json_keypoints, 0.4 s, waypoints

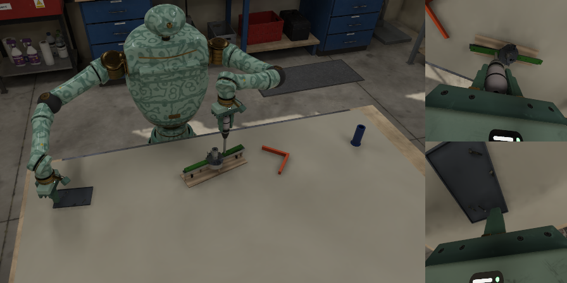R 499 -557 26, 1 0 -100, 96 -28 1, 0. L 466 165 223, 2 -1 -100, 25 -97 1, 36. Base. Camera 1556 -194 1159, -72 20 -66, 27 96 0
{"right": {"points": [498.6, -557.1, 145.6, 489.6, -554.5, 25.5, 508.8, -560.1, 25.6]}, "left": {"points": [463.0, 166.1, 342.8, 473.1, 138.2, 223.2, 458.9, 192.4, 222.5]}, "base": [0.0, 0.0, 0.000]}

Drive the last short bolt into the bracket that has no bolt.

{"right": {"points": [497.6, -556.1, 167.1, 487.5, -553.2, 47.0, 508.9, -559.5, 47.1]}, "left": {"points": [464.0, 166.1, 341.1, 471.7, 143.1, 221.3, 460.0, 187.9, 220.9]}, "base": [0.0, -0.5, 0.000]}
